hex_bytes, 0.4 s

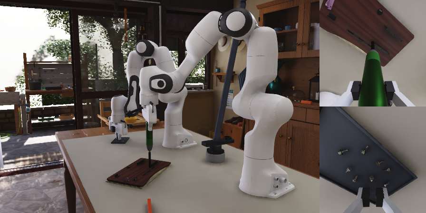R -283 456 1796, -1 100 0, 58 0 -81, 8. L -53 273 1267, -1 100 -1, -20 1 98, 33. Camera 487, 0 14 99, 100 1 0

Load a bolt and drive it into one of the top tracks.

800800800800800800E2C8018007F7800800800FFF
